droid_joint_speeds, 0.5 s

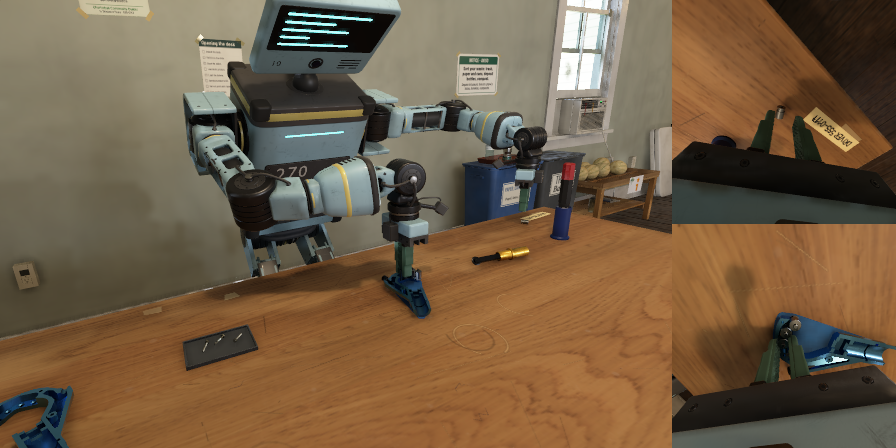R joints 100 3 -79 82 68 -97 -10, 490 50 790, 0 0 -100, 100 -7 0, 14. L joints 105 97 -87 97 -90 78 -150, 363 617 817, 0 1 -100, -49 87 1, 26. Torso joints 356. Base. Camera 1115 -438 1143, -85 44 -29, 47 88 -5

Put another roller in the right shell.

[0.00, 0.00, 0.01, 0.01, 0.00, -0.01, 0.00, 0.74, 0.00, 0.00, 0.00, 0.00, 0.00, 0.00, 0.00, 0.76, 0.000, 0.000, 0.000, 0.000]
